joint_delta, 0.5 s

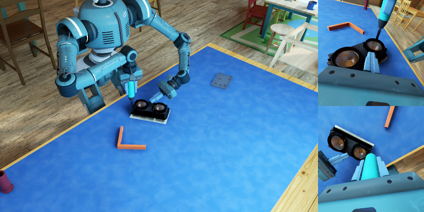R joints 76 40 -78 125 -97 99 -75, 347 -122 159, 1 0 -100, -36 -93 0, 34. L joints 47 34 -72 89 122 -54 97, 395 -20 67, -25 -88 -40, -96 28 -1, 0. Torso joints 364. Base. Camera 1231 -883 1056, -51 56 -65, 73 68 2

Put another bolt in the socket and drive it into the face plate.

R511500510502517510503466 L500500495499494501504500 B500500500
